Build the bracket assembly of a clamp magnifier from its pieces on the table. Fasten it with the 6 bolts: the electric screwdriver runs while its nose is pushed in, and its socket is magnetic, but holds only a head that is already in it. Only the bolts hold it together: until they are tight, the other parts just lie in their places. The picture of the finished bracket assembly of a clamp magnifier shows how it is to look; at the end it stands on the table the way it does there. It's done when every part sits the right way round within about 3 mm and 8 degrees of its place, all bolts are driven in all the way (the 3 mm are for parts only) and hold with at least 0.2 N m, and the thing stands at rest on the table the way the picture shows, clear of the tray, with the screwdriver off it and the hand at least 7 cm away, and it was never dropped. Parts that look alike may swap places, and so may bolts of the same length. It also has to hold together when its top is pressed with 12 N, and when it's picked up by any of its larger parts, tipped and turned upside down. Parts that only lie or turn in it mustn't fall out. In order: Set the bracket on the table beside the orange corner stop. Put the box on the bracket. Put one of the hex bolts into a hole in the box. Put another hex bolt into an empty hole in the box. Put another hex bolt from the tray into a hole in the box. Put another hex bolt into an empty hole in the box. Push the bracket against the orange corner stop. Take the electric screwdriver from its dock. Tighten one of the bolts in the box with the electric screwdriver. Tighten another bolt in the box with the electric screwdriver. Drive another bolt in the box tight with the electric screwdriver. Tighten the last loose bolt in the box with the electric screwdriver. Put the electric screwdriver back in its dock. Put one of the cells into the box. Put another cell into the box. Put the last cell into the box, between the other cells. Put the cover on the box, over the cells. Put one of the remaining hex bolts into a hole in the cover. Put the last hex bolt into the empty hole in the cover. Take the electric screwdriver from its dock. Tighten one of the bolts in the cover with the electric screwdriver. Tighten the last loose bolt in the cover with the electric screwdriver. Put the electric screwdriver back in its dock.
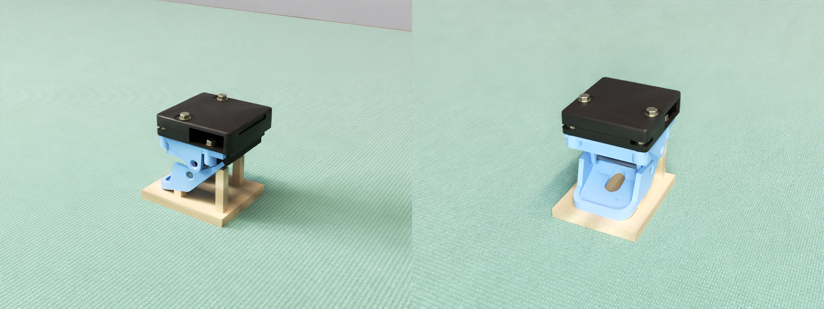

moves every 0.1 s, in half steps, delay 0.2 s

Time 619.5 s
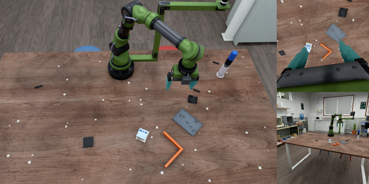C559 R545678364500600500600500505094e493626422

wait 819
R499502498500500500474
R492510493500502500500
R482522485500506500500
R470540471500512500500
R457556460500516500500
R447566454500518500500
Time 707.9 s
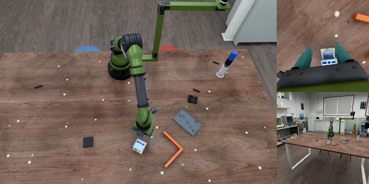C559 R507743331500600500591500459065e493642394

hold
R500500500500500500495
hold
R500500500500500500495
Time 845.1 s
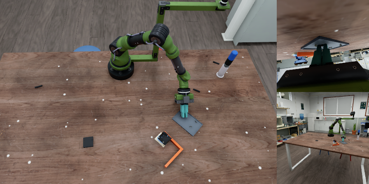C559 R567749359507565424599501510006e522646411

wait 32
R500498500
R500494500
R499486498499498503500
R496476497501494506500
R492472493504488519500
R486476487505476534500
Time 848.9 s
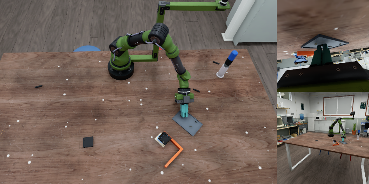C559 R567747359507565424599501511006e521645412

R480482481505466545500
R476486477506460552500
R476488477508456555500
R474490478510456554500
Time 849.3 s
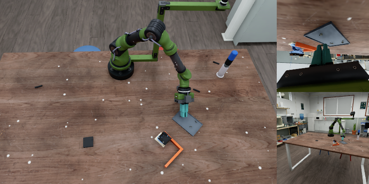C559 R564742356505568427593523527006e516641412

R474492478510454554500
R474492478511452553500
R474490478512452550500
R474490478512452550500
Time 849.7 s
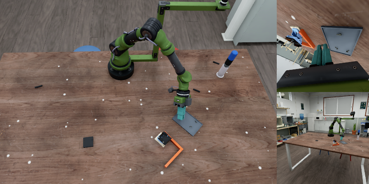C559 R559740351499574433564552557006e512639411

R474492478512450550500
R472490479513450548500
R472488479515450547500
R471490477516448546500
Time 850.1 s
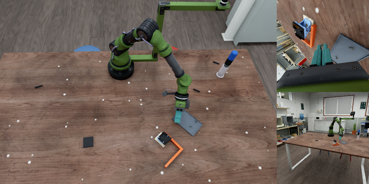C559 R553738347494579439517561577006e508638408

R471490477516446546500
R470490480518446545500
R470490480518446545500
R470490480519444542500
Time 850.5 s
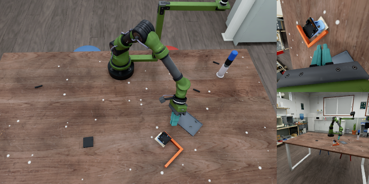C559 R547736342489583445466549580006e503637405

R470490480520444539500
R470492480521446538500
R474500482518454533500
R482510487513466523500
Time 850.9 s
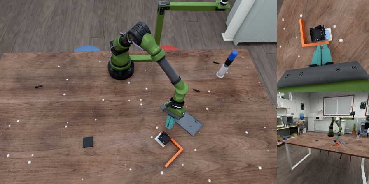C559 R540733337484586451425521563006e499637402

R491514491507480512500
R497514495503492505500
R499510498
hold
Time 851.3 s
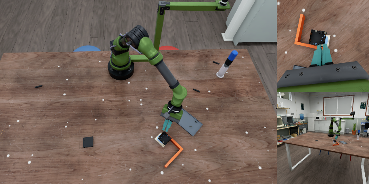C559 R536735334480587456409501542006e498639399

hold
hold
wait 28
R501502502500498500500
R501506502
